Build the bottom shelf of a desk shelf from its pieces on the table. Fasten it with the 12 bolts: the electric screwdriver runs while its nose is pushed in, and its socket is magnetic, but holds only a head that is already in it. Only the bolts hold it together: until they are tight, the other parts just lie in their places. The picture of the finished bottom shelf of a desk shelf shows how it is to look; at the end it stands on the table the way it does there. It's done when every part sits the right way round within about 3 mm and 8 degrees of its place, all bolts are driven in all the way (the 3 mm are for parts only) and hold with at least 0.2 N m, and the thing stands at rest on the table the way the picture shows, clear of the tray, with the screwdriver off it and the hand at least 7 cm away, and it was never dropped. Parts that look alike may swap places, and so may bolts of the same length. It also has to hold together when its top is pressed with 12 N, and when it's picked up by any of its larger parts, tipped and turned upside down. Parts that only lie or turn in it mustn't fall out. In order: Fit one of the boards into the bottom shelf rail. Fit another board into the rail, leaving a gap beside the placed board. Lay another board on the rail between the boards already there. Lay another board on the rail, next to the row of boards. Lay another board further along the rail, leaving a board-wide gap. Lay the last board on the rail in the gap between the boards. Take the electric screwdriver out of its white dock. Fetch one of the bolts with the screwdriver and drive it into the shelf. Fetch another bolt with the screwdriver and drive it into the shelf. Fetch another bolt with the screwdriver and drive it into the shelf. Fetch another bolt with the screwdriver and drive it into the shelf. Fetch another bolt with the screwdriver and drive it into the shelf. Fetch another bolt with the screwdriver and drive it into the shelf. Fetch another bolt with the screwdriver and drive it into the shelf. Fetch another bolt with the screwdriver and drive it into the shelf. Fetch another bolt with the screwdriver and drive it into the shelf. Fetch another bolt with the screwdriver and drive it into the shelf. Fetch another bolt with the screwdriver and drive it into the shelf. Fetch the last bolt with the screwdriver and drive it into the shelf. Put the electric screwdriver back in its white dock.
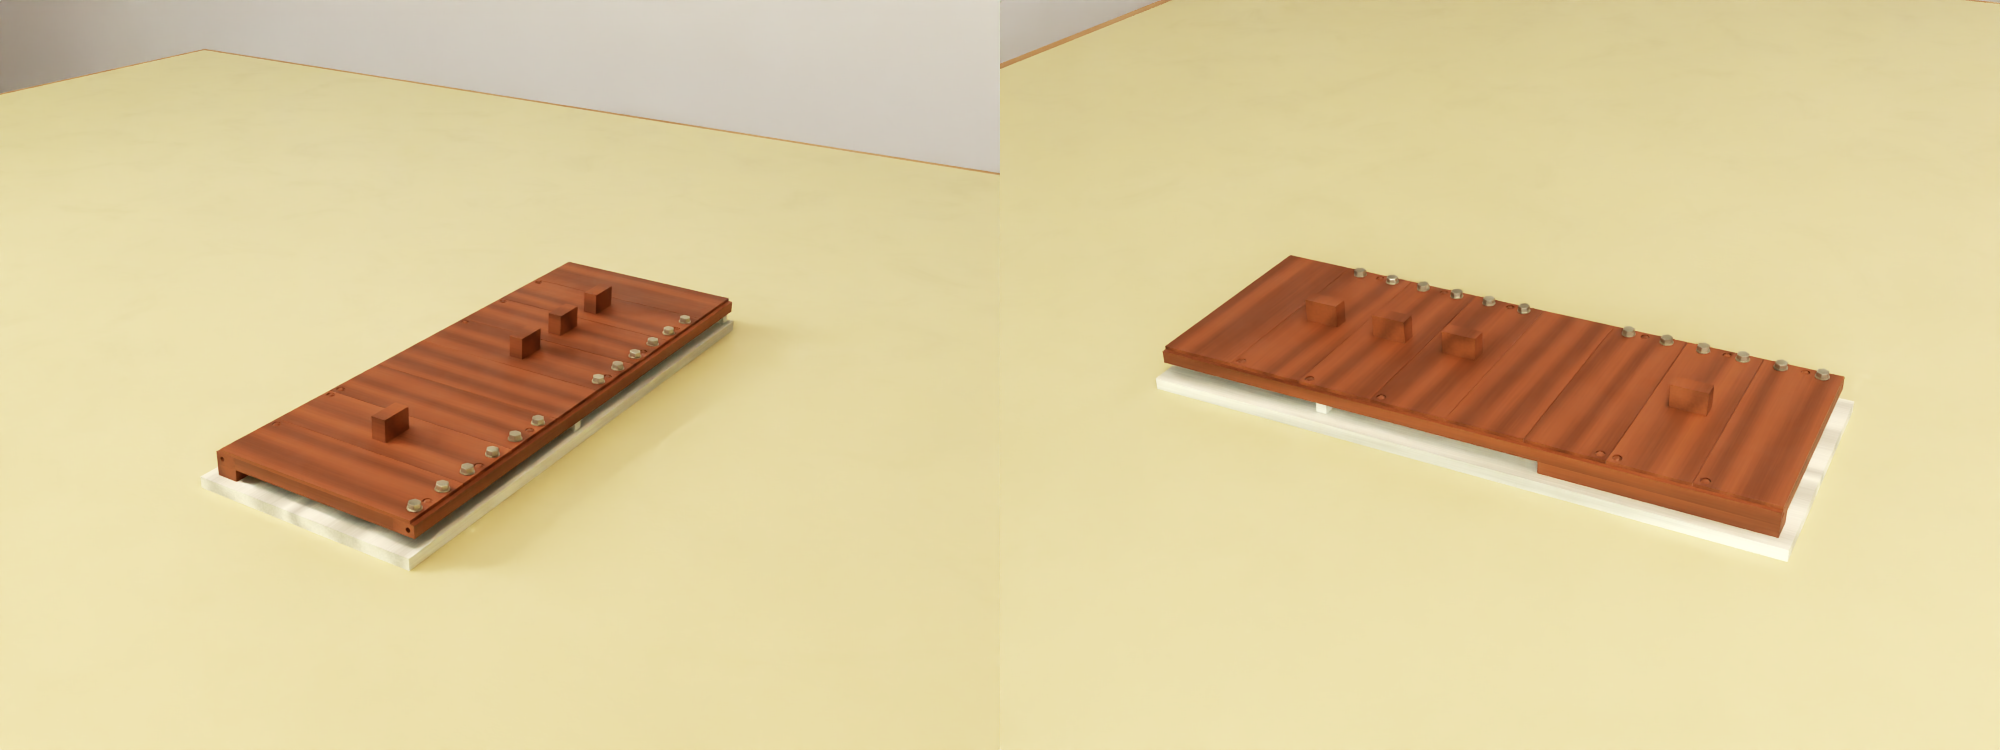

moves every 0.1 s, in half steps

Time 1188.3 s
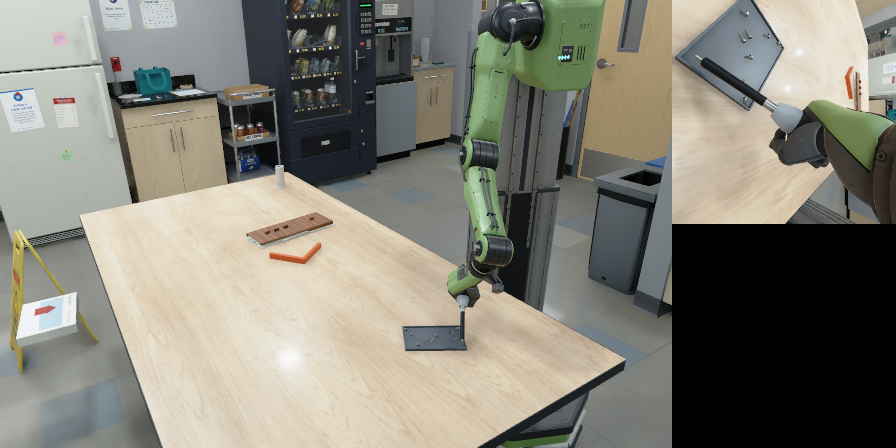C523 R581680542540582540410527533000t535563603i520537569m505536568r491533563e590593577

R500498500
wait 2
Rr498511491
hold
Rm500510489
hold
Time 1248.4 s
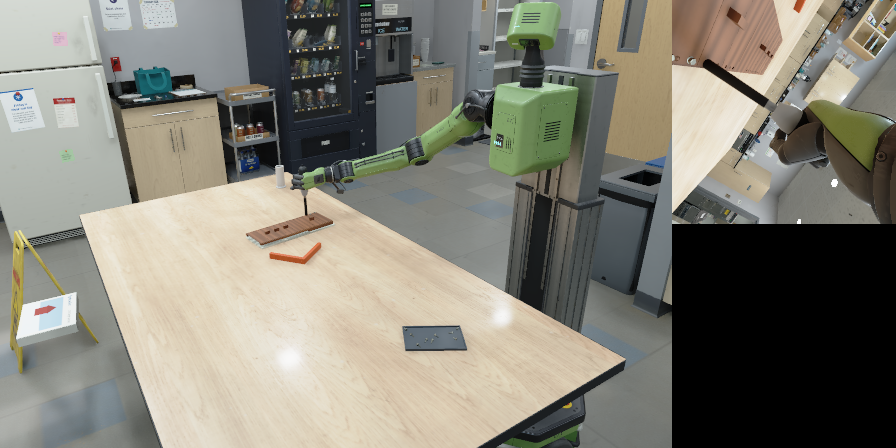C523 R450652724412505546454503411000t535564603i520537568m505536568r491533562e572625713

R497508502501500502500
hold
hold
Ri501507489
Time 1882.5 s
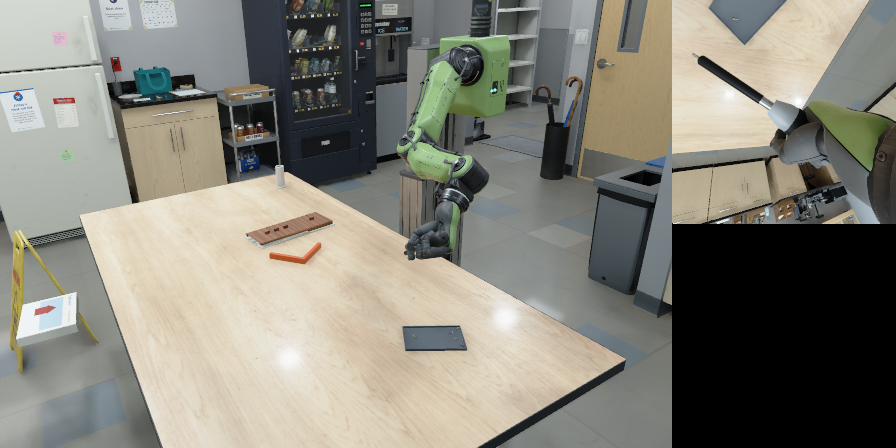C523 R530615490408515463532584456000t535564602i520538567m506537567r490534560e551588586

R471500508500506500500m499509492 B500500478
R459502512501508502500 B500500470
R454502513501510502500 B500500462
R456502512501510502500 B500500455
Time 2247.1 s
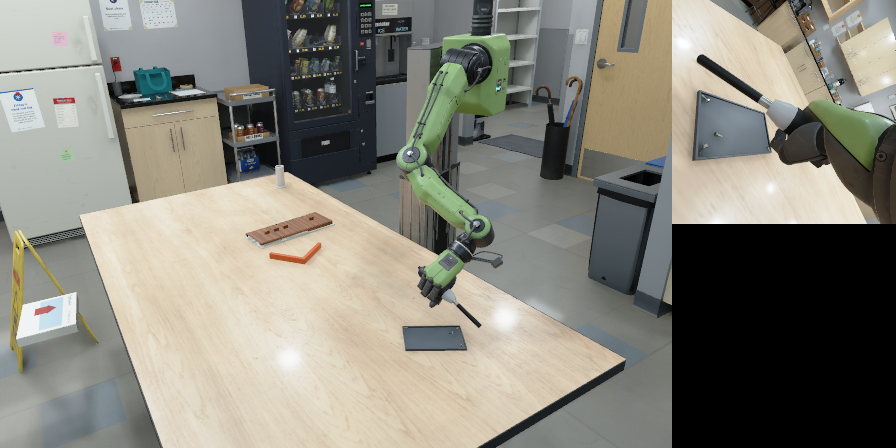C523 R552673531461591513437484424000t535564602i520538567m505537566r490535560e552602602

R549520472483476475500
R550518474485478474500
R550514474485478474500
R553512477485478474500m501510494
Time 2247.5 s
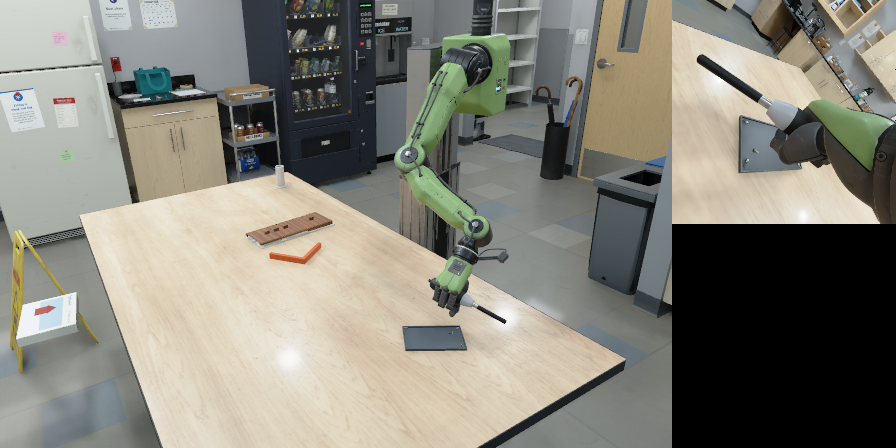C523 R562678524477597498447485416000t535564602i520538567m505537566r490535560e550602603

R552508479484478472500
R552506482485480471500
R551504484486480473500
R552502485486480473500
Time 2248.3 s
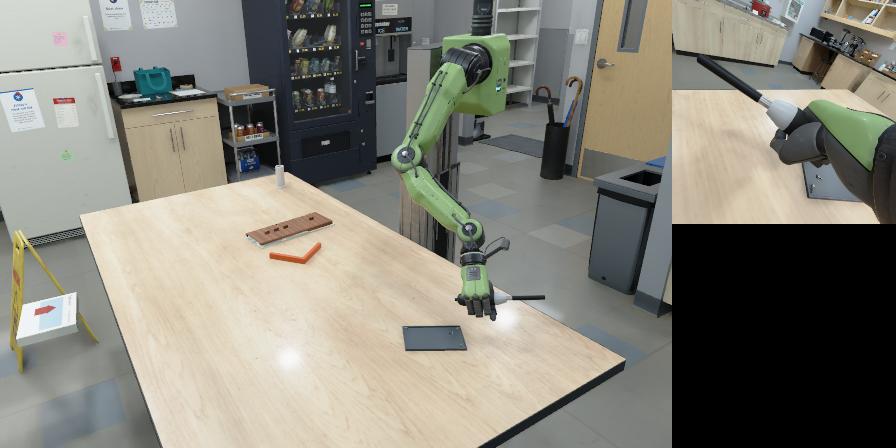C523 R586679517520596479468486406000t535564602i520538567m506537567r490535560e548603606

R553490499489480470500
R550486502489480470500
R549484505491482469500
R547482509492482471500
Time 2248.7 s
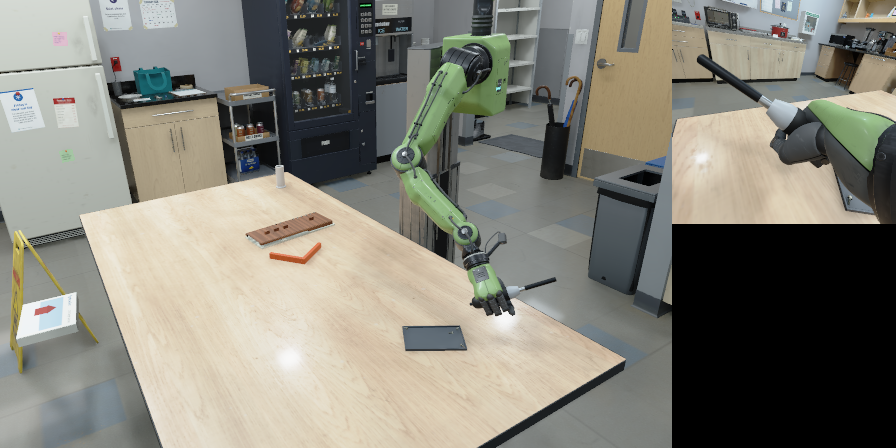C523 R598677517543587477479485403000t535564602i520538567m505537566r491535560e548603607

R546478510492482471500
R544476511492482471500
R544474514493482468500
R542472518493482468500
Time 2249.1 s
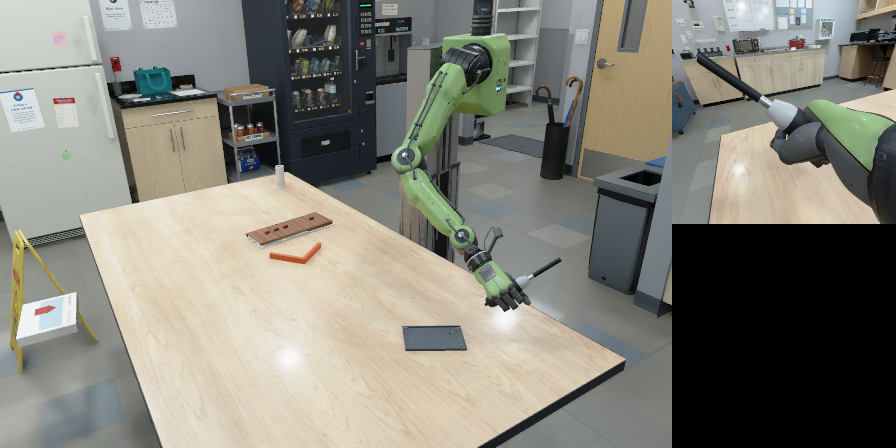C523 R607673519561576480487484402000t535564602i520538567m505537566r491535560e549604607

R540470519494482469500
R539470521494484469500
R540468522495484468500
R537466525495484468500m500510494r499509494
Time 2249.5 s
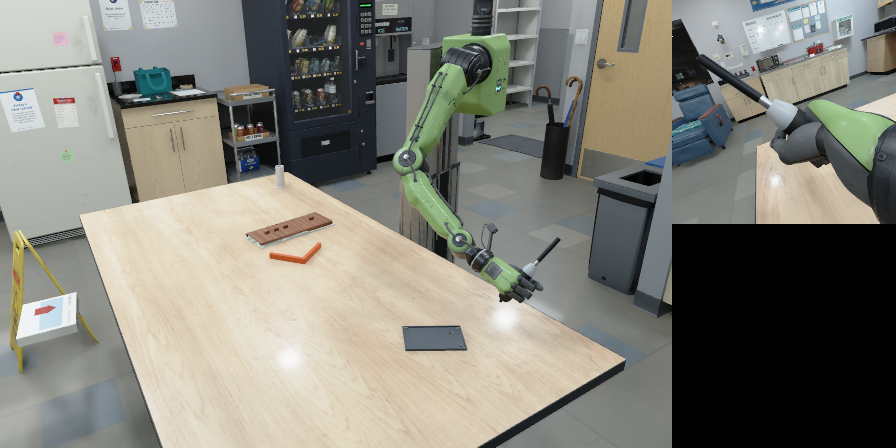C523 R617665523581557487497482402000t535564602i520538567m505537566r491535560e550606608

R535464526495484468500
R532462525494484469500
R532460525494484469500
R532460528495484468500
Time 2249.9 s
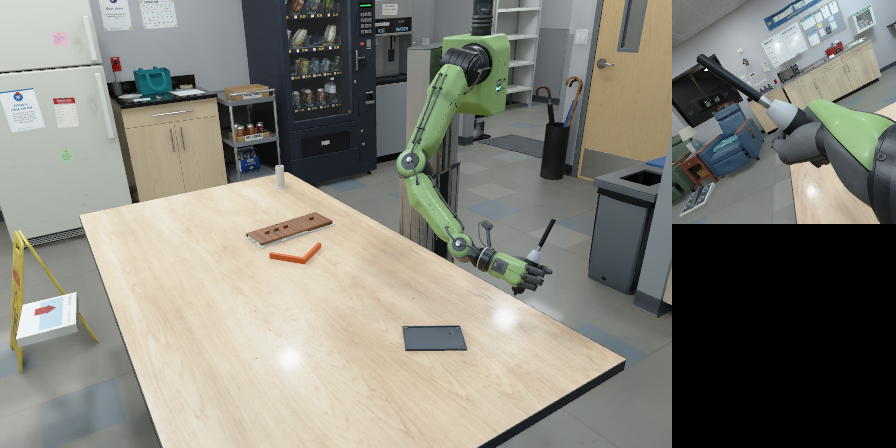C523 R625657529593536496505478403000t535564602i520538567m505537567r490535560e553608609

R532460531495484468500m501510493
R529458531495484468500
R526460528495486471500
R523466523497488477500
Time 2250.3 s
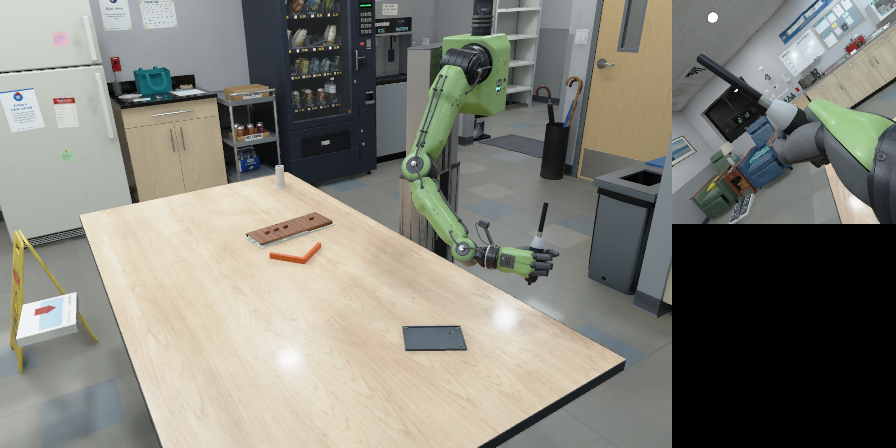C523 R632648535599514506510473404000t535564602i520538567m506537566r491535560e557610609

R515476516498492484500m500510493
R506488508
hold
hold
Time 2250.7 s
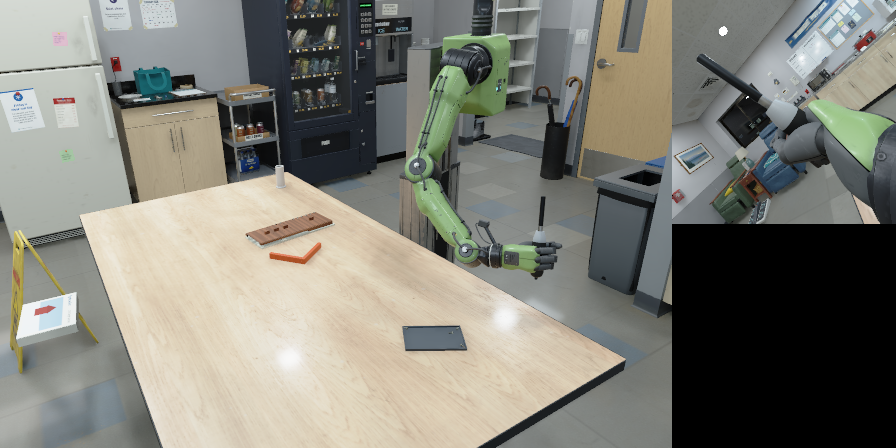C523 R634645537599506510511472405000t535564602i520538567m506537566r490535560e559611609

Rm499510493r499509493
hold
R500498503500500503500
hold
hold
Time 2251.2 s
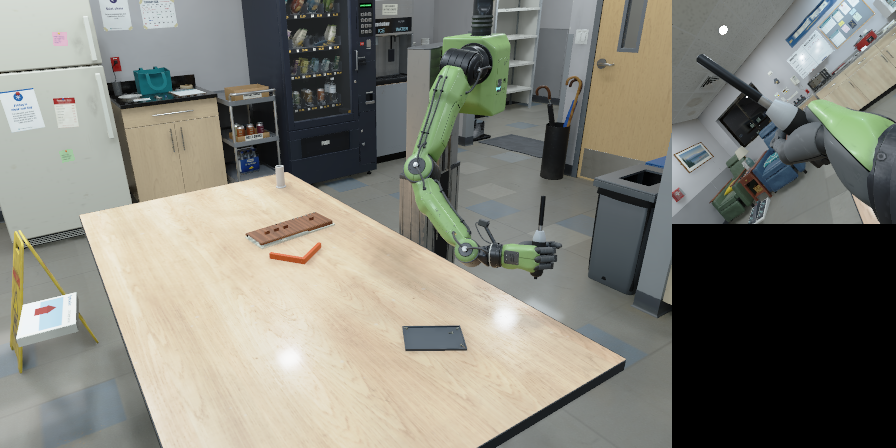C523 R634645537599507510512472405000t535564602i520538567m505537566r490535560e558611609

hold
hold
Rm500510494
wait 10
Rm501510493
hold
hold
hold
hold
Rm500510494
hold
hold
Rm499510494
hold
hold
hold
R503498500 B500500505
R512496506 B500500514
R524492512r500510494 B500500521
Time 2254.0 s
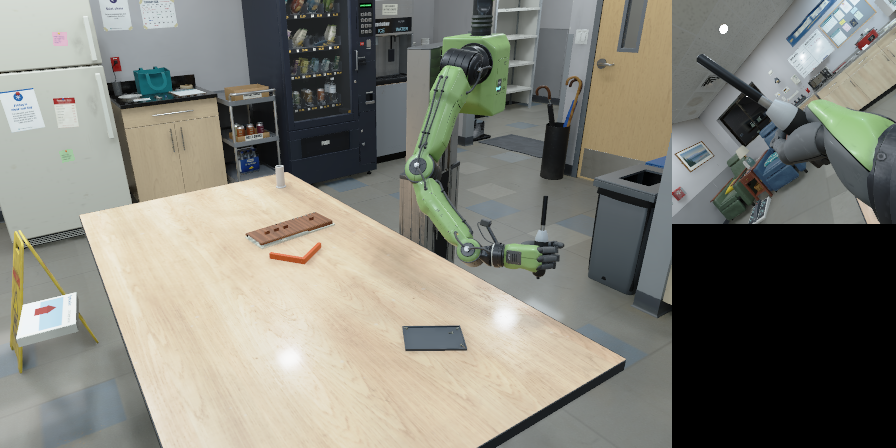C523 R637644538599507512513472405000t535564602i520538567m505537567r490535560e559611609

R523492513 B500500516
R505496504m500510493
R481504492
R475504487
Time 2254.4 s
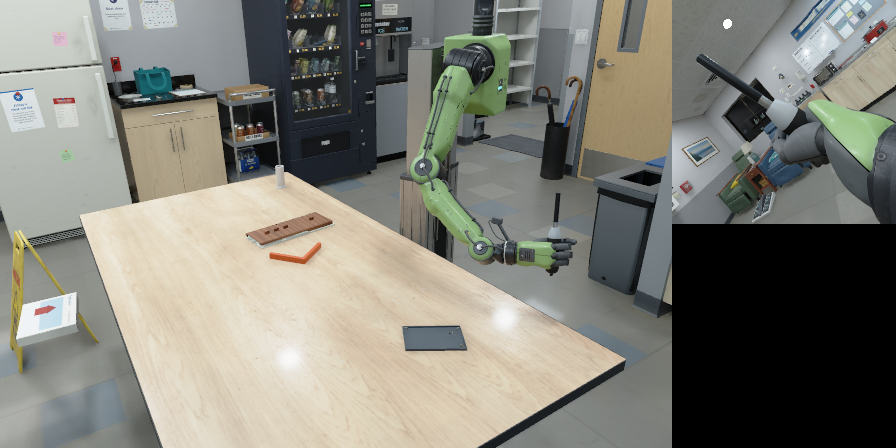C523 R643644540599507515516472405000t535564602i520538567m505537567r491535560e562611608

R483502491
hold
Rr499509493
hold
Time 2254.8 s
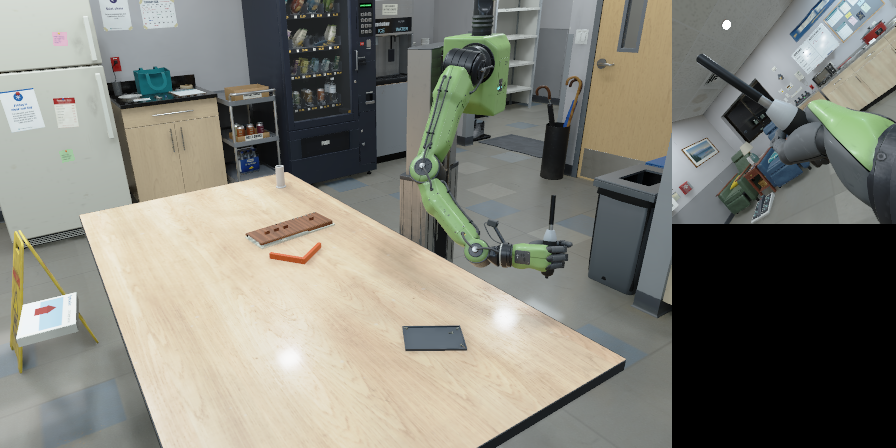C523 R641644539599507514516472405000t535564602i520538567m505537566r491535560e562611607

hold
hold
hold
hold
Rm501510493
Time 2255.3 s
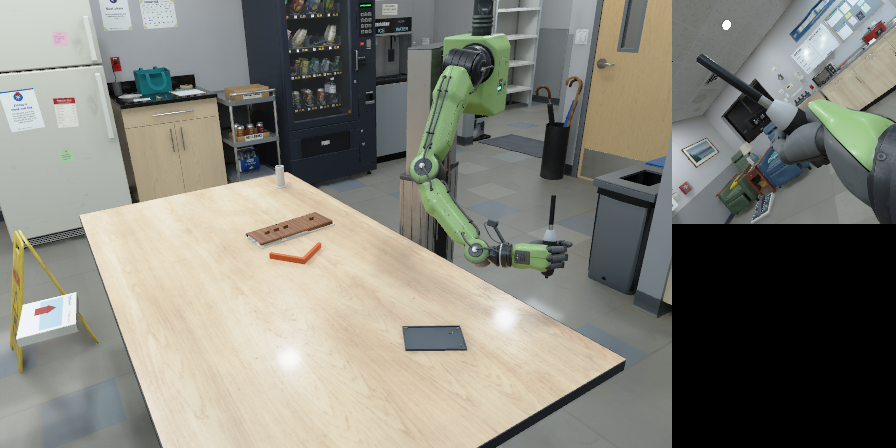C523 R640644538599507514516472405000t535564602i520538567m505537566r491535560e562611607

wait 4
Rm500510494
R497502500500500503500
R489510493500504510500
R482522486502508519500m499510494
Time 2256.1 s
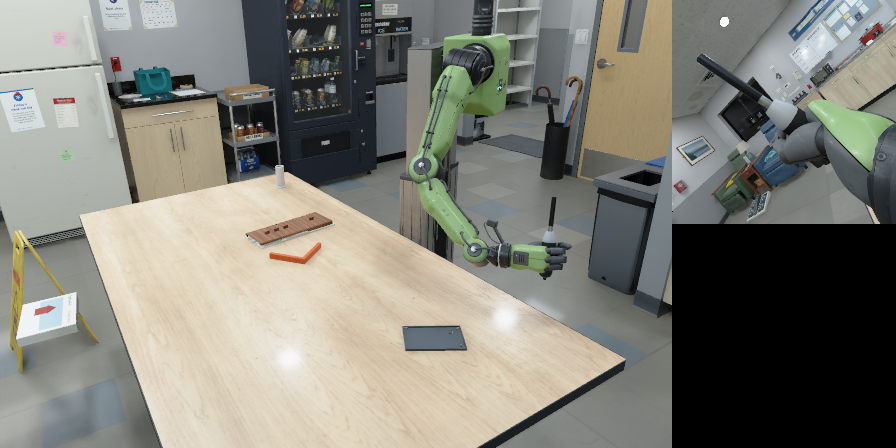C523 R639646537599511513515473405000t535564602i520538567m506537567r491535560e561611607

R473534478502512526500
R468540475503514530500
R464542473503516533500r499509494
R464542473504516535500
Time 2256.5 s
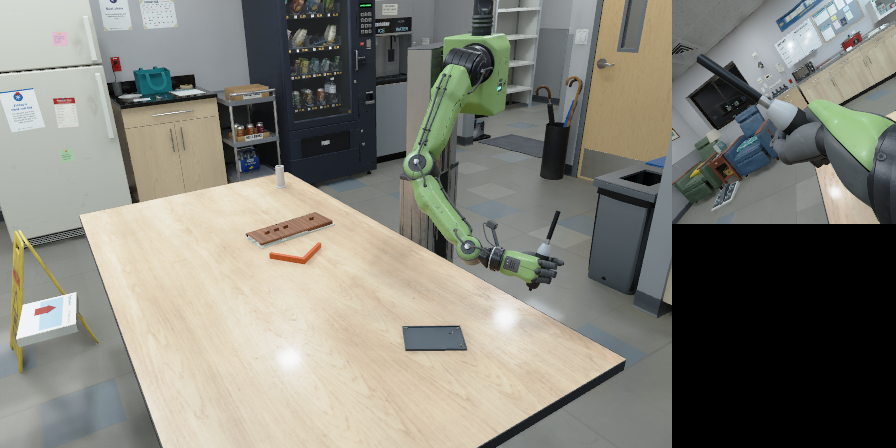C523 R632656532595532503511478403000t535564602i520538567m505537567r490535560e557608607

R462540471504516535500m500510493
R461538472503516533500
R462536474503516533500
R460534475501516534500
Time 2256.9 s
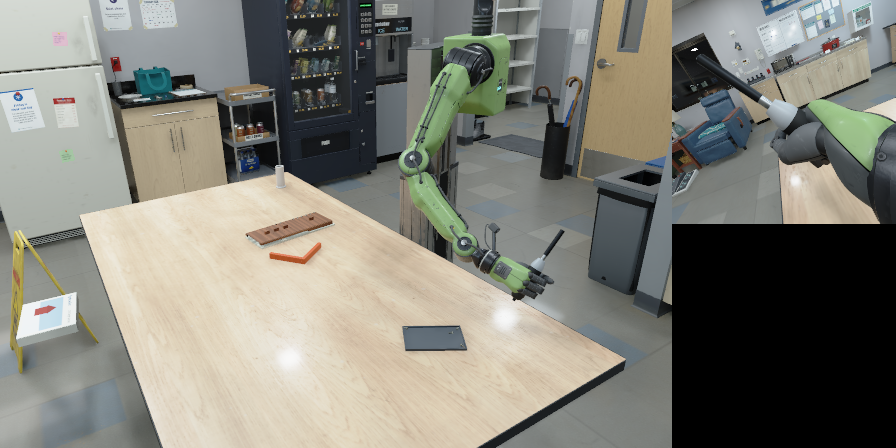C523 R623665526584553493504482402000t535564602i520538567m505537566r490535560e553606606

R459530476503516533500
R457530478503518533500
R454528480503518533500
R452526481503518533500
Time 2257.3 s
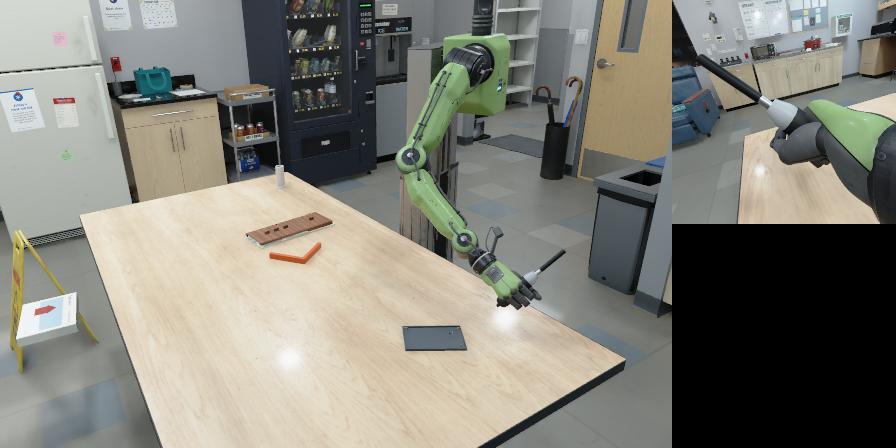C523 R613672521568572486495484401000t535564602i520538567m505537566r490535560e551604605

R451524482503518533500
R449520484505518532500r499509493
R449518486505518532500
R447516488505518532500
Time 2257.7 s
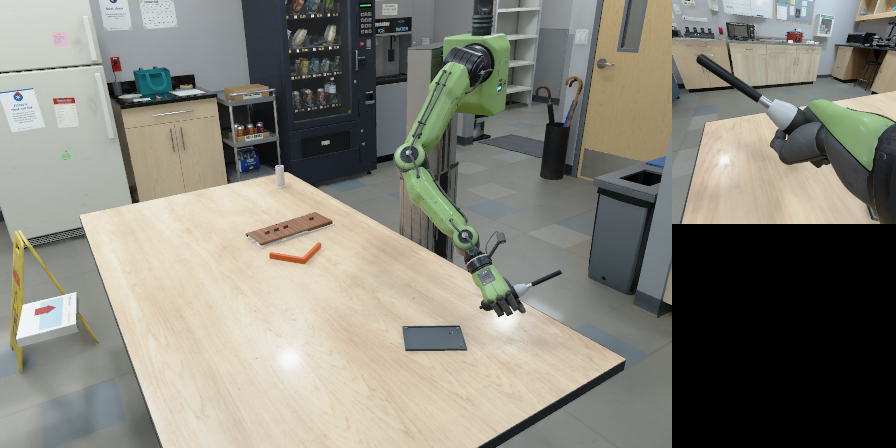C523 R603677517551584481487486402000t535564602i520538567m505537566r490535560e550602604

R445514492505518532500
R445512495506520531500
R445512497506520531500
R443508499506520531500
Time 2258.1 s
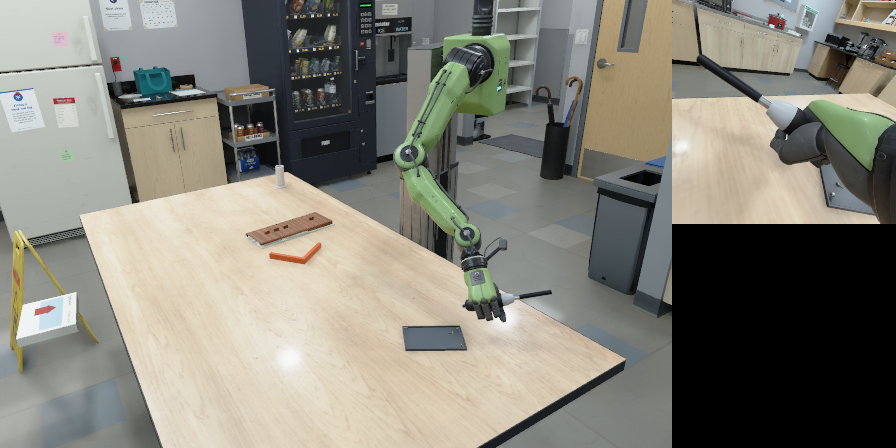C523 R589681516525595479475486404000t535564602i520538567m505537566r490535560e549601604

R443506501507520532500
R444504506509520531500
R442504510508520529500m501510494
R441502513509520528500
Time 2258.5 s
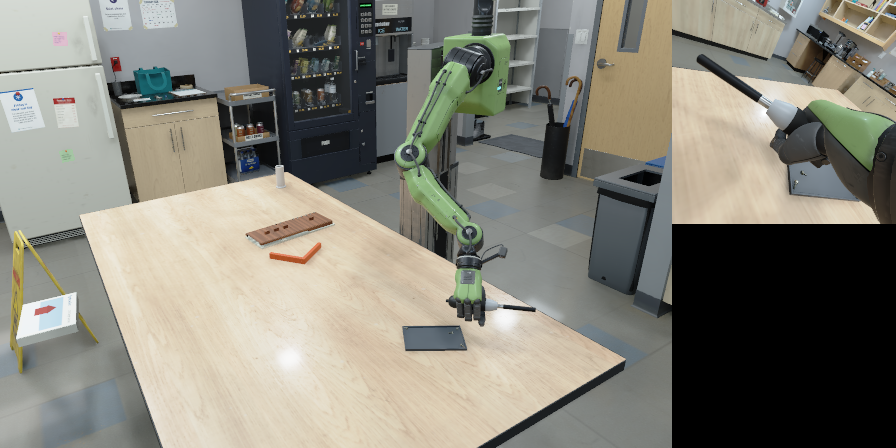C523 R575682517501599484465485408000t535564602i520538567m506537567r490535560e550601603

R441500515509520528500
R444498519511522530500
R443496521512522529500
R446494525511522527500m500510493
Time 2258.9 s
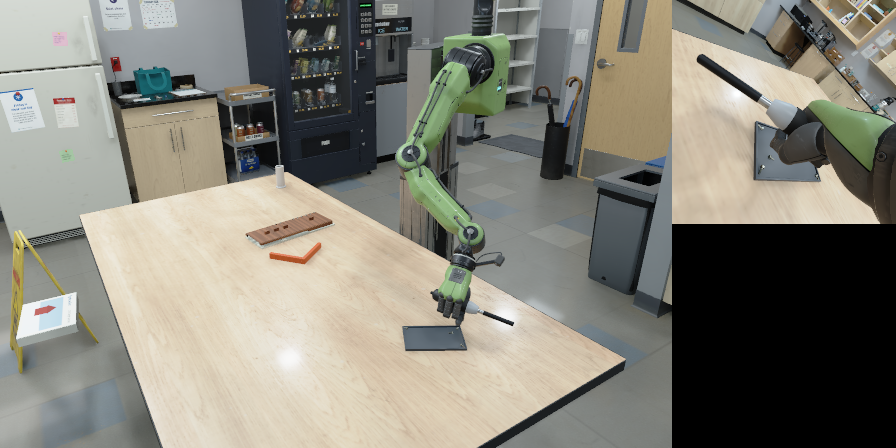C523 R562682522479598493454484413000t535564602i520538567m506537567r490535560e551601602

R448492528512522526500
R449492532512522526500m499510493
R449492535514522525500
R450492536514524525500
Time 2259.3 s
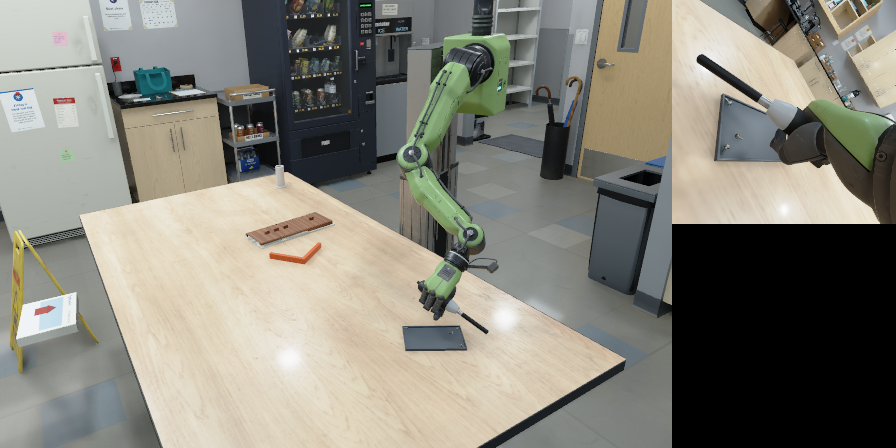C523 R550680529462592507443483419000t535564602i520538567m505537566r490535560e552601602

R453490537514524525500
R457488539516522523500
R466490534512518519500
R475492527508514514500
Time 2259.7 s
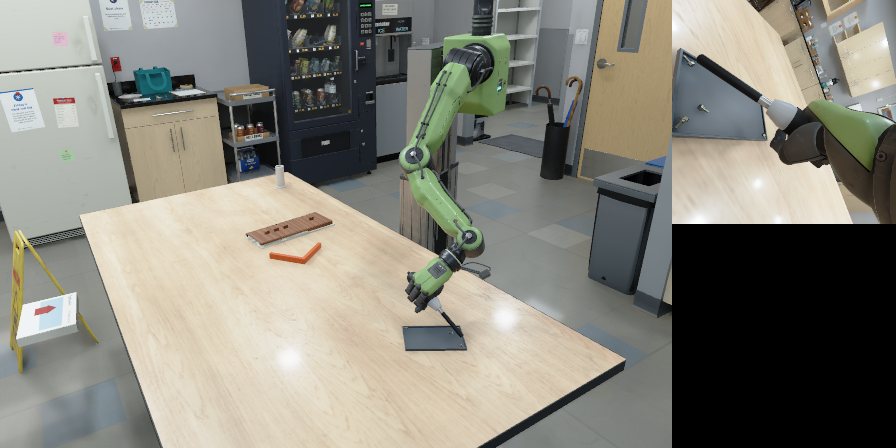C523 R541678537452585522434482427000t535564602i520538567m505537566r490535560e553602602

hold
R497498502r500510494
hold
R502498499500500500500m500510494
hold
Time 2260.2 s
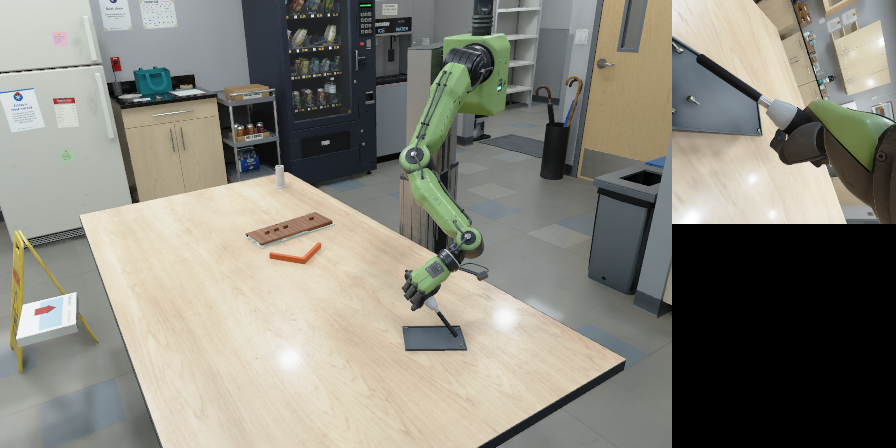C523 R540678538450583525433482428000t535564602i520538567m505537567r491535560e553602602

hold
hold
Rr499509493
hold
hold
hold
hold
R503500500499500498500
hold
hold
hold
hold
hold
hold
hold
Rm500510493
hold
hold
hold
hold
hold
hold
hold
hold
Rr499509494
hold
hold
hold
hold
Ri501507491
hold
hold
hold
hold
hold
hold
hold
hold
Rr499509493
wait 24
Rm500510494r499510494
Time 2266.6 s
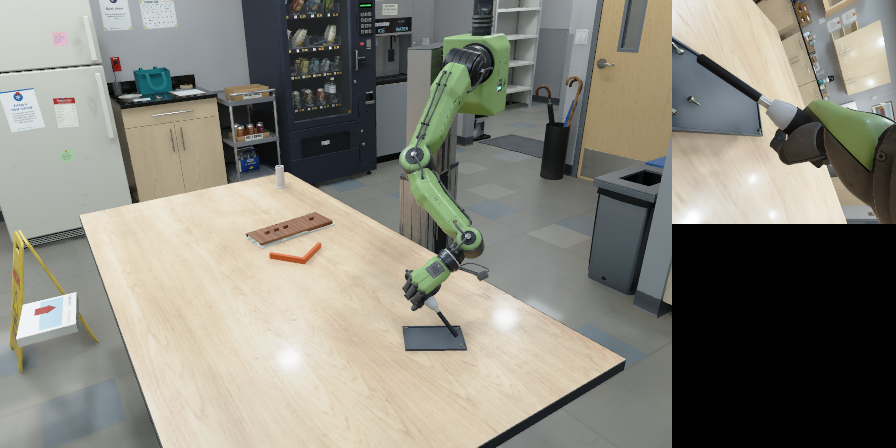C523 R540678538451583524433482428000t535564602i520538567m505537566r490535560e553602602

hold
hold
hold
R501500502
R504506502500504497500
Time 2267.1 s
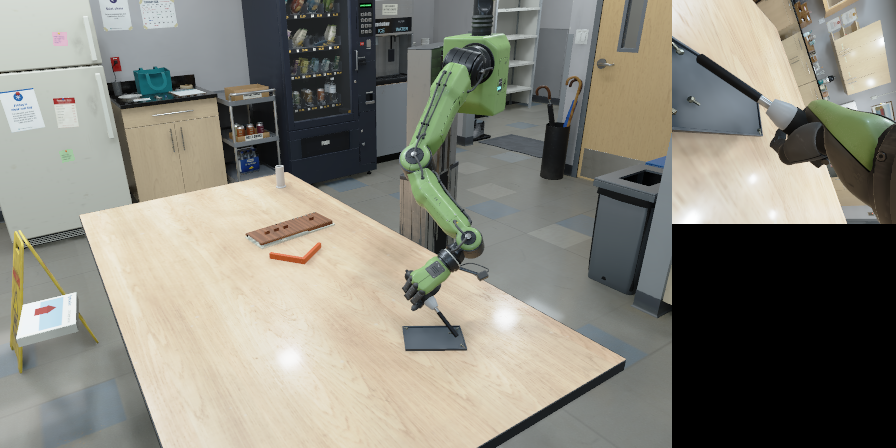C523 R540678538451583524433482428000t535564602i520538567m505537567r490535560e553602602

R508514504502506496500
R510516503502506496500r499509493
R508514501502504496500
R506510501i500507491
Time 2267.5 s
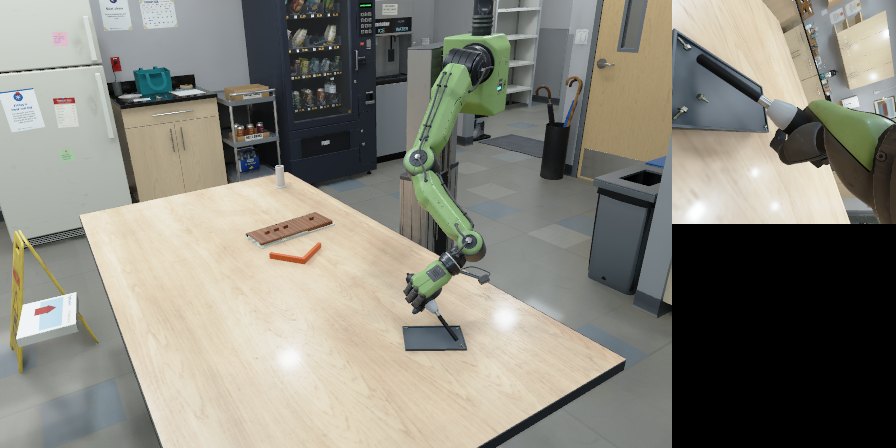C523 R542681539453584528430484430000t535564602i520538567m506537567r490535560e557604601

R504506499500502497500
R503504498
R505504496500500497500m500510493
hold
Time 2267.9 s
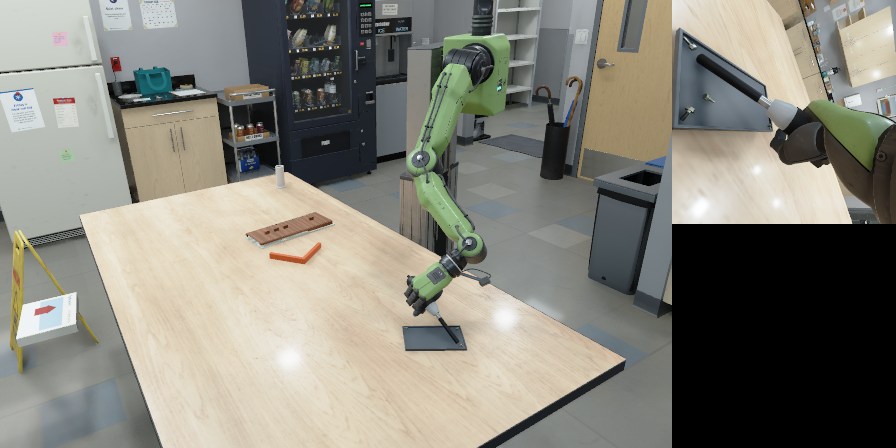C523 R542682538455584529429486431000t535565602i520538567m505537567r490535560e559605600

R503500498
hold
Rr500509493
Ri501507491
hold
hold
hold
hold
hold
hold
Rr499509493
hold
hold
hold
hold
hold
hold
hold
hold
hold
hold
hold
hold
hold
Ri501506491
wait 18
Rr499509494
hold
hold
hold
hold
hold
hold
Rr499509493
hold
Rm499510494
hold
hold
hold
hold
hold
Rm500510493
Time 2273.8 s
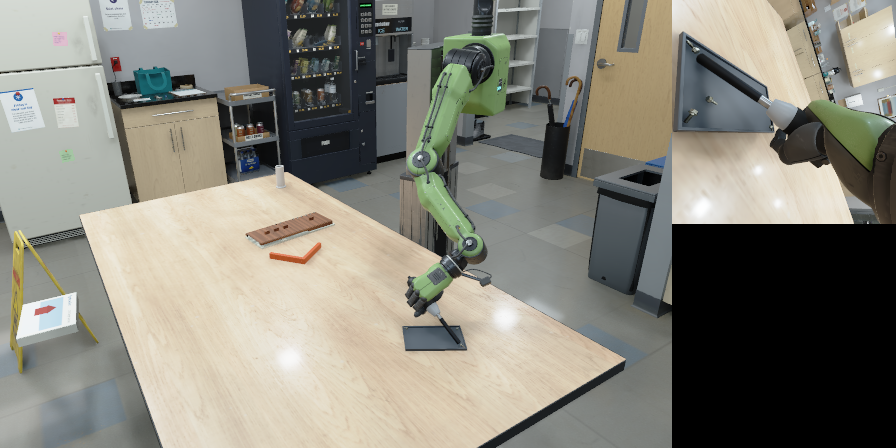C523 R543683538455585528429486431000t535564602i520538567m505537566r490535560e559605600

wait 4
Ri500507491
hold
Rm501510494
hold
hold
hold
R499496496500498500500i501507491
R497494490500494500500
R499494488502494499500
R502496493m499510493
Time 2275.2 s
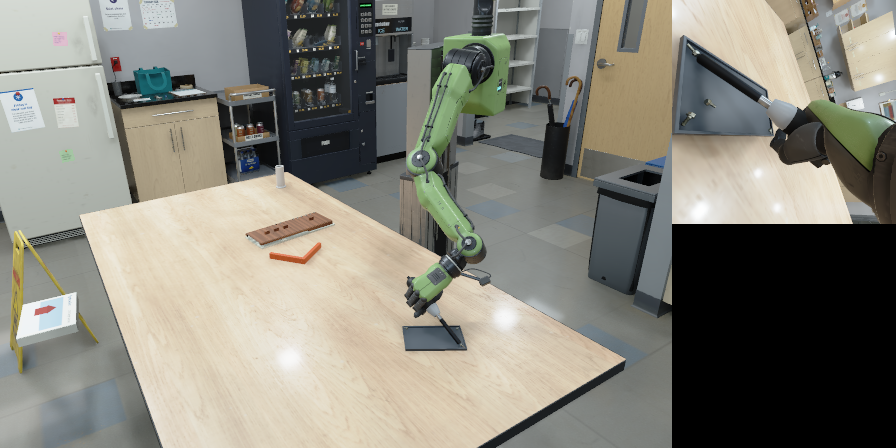C523 R542682536454585528431486428000t535564602i520538567m506537567r490535560e558604600

R505498496
R503498498
R503498498
R505498496
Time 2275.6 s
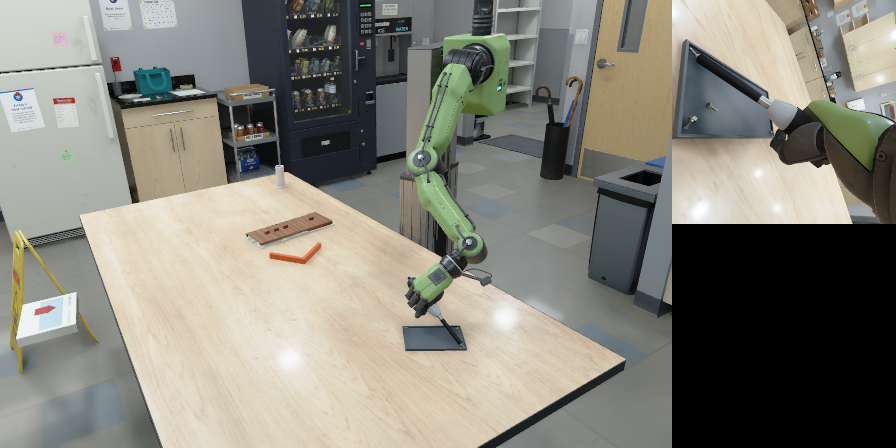C523 R542682536455585528432487428000t535564602i520538567m505537566r490535560e559604599

hold
R505500496r500509493
R505500496500502497500
hold
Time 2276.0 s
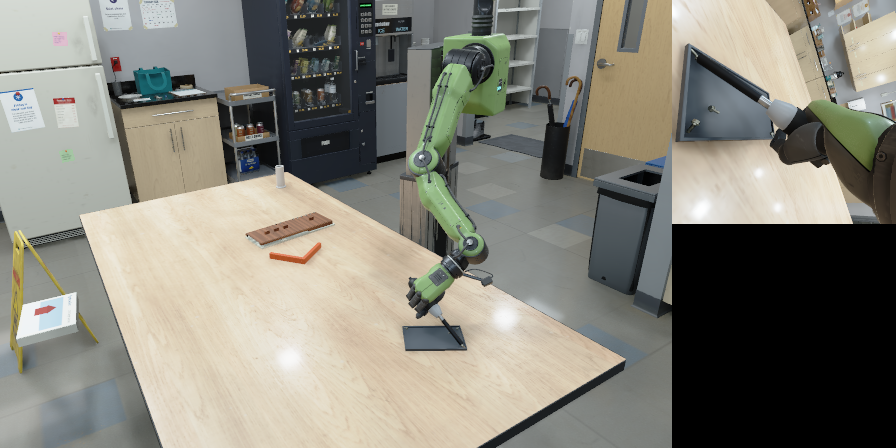C523 R543682535455585528431487429000t535564602i520538567m505537566r491535560e560604599

R505498496
R505498496
R506498495m500510493
R505500496
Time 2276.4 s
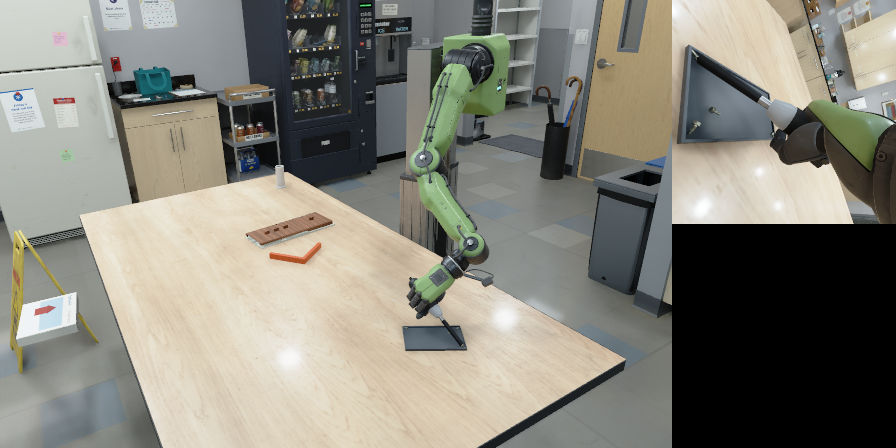C523 R543682535456585529431488429000t535564602i520538567m505537566r491535560e561604598

hold
R503502498
R502502499
R502502499502502499500m501510494r499509494
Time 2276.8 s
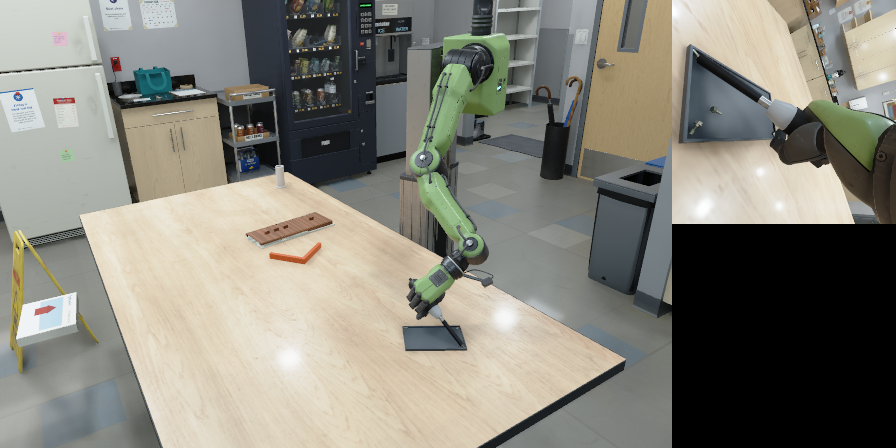C523 R543682535456585528431488429000t535564602i520538567m505537566r491535560e561604599

hold
R503500498
hold
R505498496
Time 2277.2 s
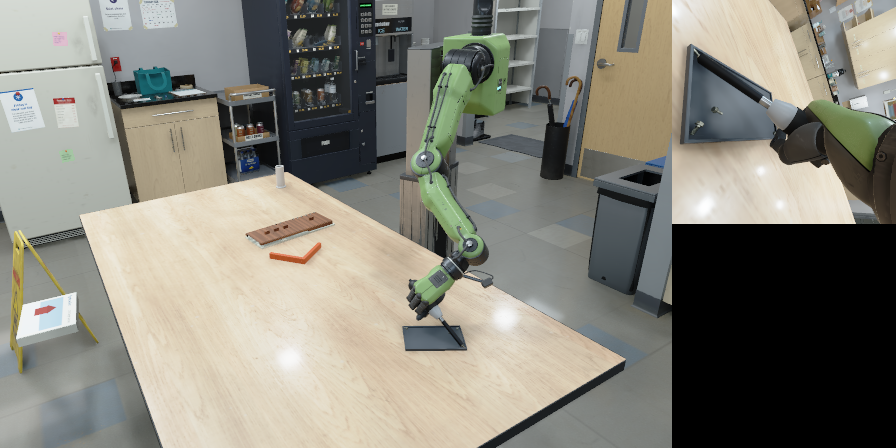C523 R543683535457585529430488429000t535564602i520538567m506537567r490535560e562605598

Rm500510493
R505496496
R505494496i501507491r499509493
hold
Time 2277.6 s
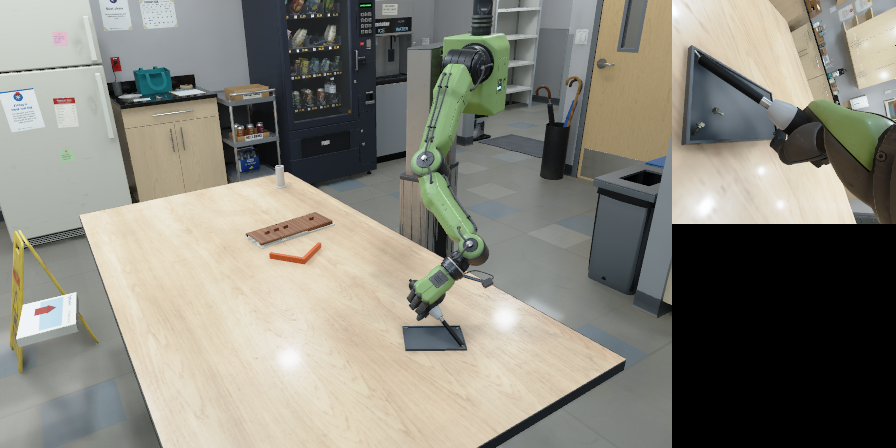C523 R544683535457586529430489429000t535564602i520538567m506537566r490535560e562605598

R505492496
Rm499510494
hold
R505494494
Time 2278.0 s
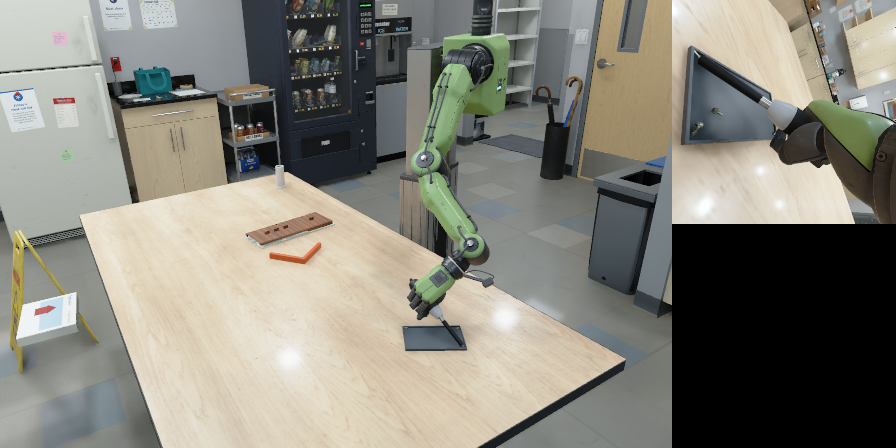C523 R544682535456585529430488429000t535564602i520538567m505537567r490535560e562605598

R505492494
hold
R506494495
hold
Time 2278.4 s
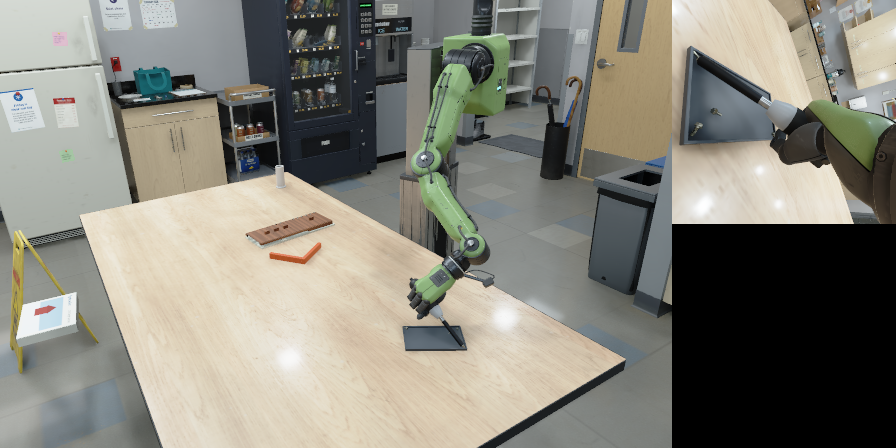C523 R544682535456585530430488429000t535564602i520538567m505537567r490535560e562604598

hold
Rm501510493
R505496496499498498500
R503496498497498500500
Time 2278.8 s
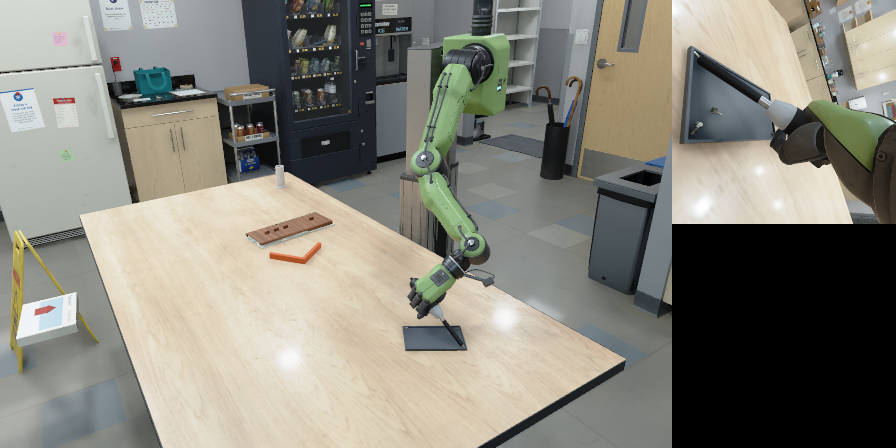C523 R544682535456585529431488429000t535564602i520538567m506537566r490535560e561604598

R502496499
R498494501497498500500
R497492502
R496492505498498501500i501506491e491498505
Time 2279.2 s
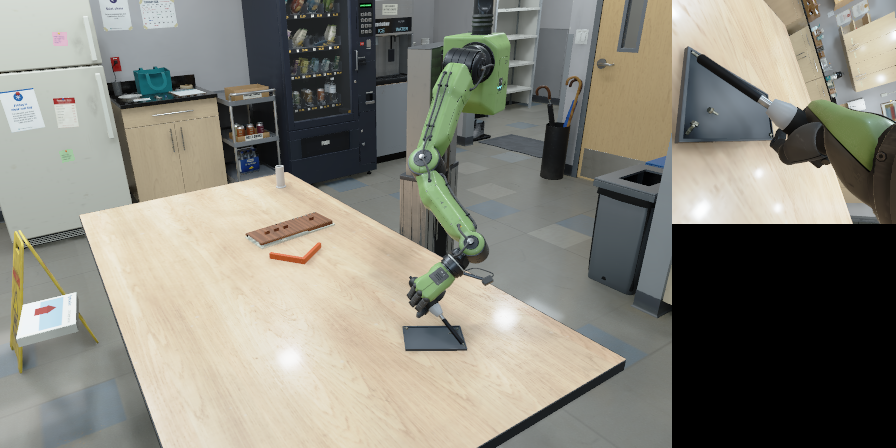C523 R543680535455585528431487428000t535564602i520538567m506537566r490535560e560603599

R496494505497498502500
R498496504m499510493
R498494501
hold
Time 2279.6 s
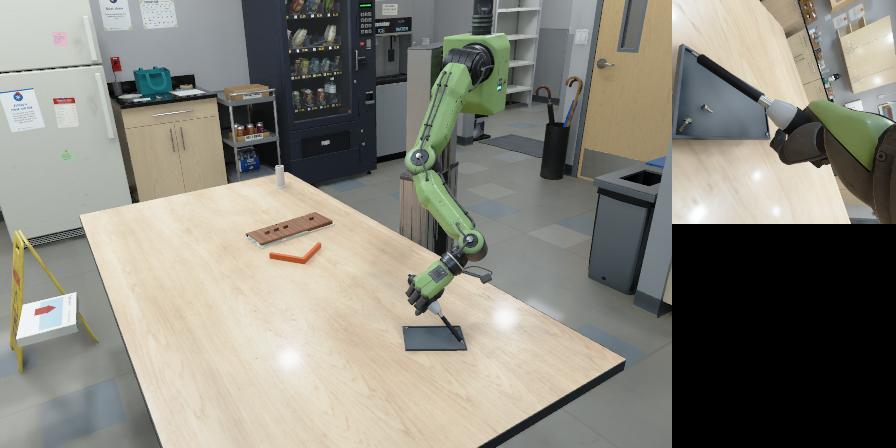C523 R542680536453584526432485428000t535564602i520538567m505537566r490535560e557603600

hold
R502498499
hold
Rr500510494
Rm500510494
hold
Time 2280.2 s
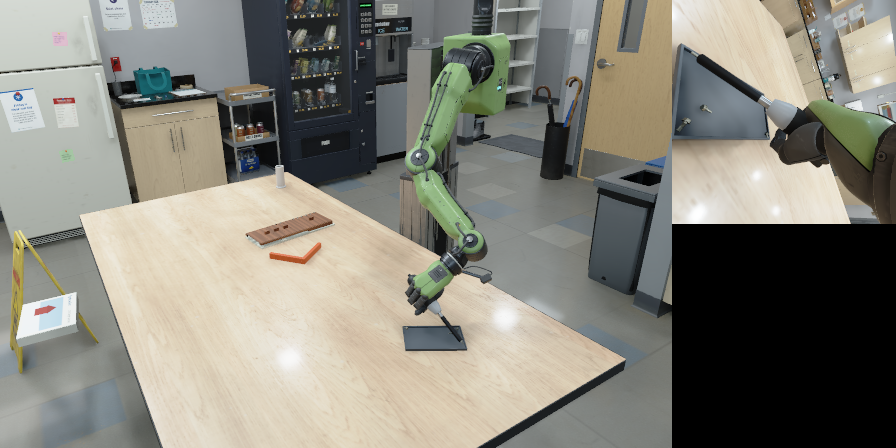C523 R542680535453584526432485428000t535564602i520538567m505537567r491535560e557603600

hold
hold
hold
hold
Rr499509494
Rm500510493
hold
hold
hold
Rr499509493
hold
hold
hold
hold
Ri500506491
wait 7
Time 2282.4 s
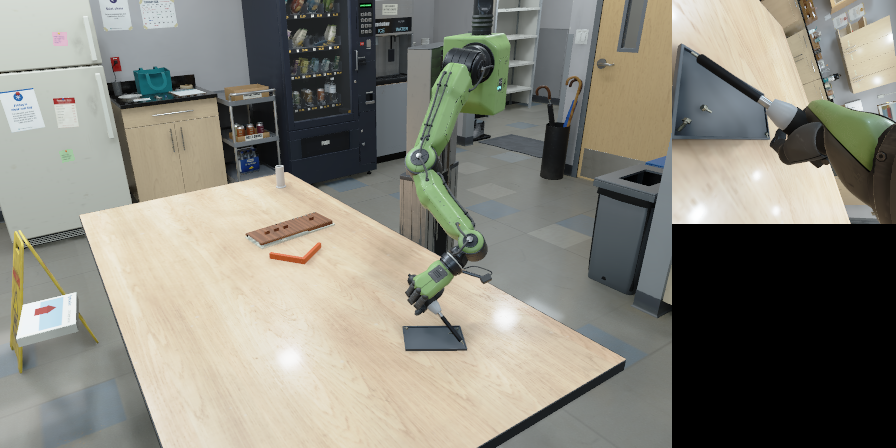C523 R542680535453584526432485428000t535564602i520538567m505537566r490535560e557603600

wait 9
Ri501506491
hold
hold
hold
hold
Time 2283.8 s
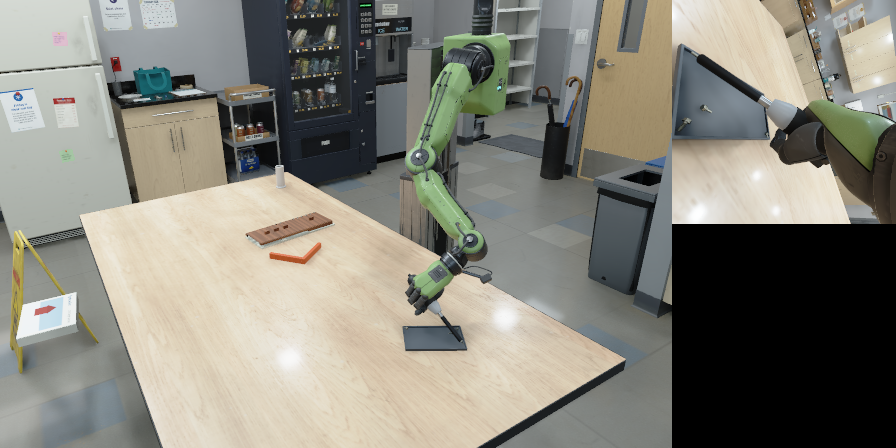C523 R542680535453584526432485428000t535564602i520538567m505537566r490535560e557603600

hold
hold
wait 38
R502494499498498501500
R502484499497498502500
